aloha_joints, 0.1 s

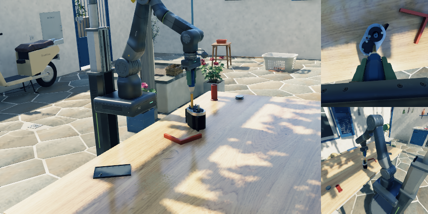R joints 3 30 88 0 62 2, 525 -91 998, 0 1 -100, -10 -100 -1, 30. Torso joints 455. Base. Camera 1391 -1759 1441, -51 81 -29, 85 52 -5
[0.058, 0.524, 1.528, 0.007, 1.086, 0.039, 0.27, 0.455, 0.000, 0.000, 0.000]

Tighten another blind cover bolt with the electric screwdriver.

[0.054, 0.526, 1.522, 0.004, 1.090, 0.044, 0.18, 0.455, 0.000, 0.000, 0.000]
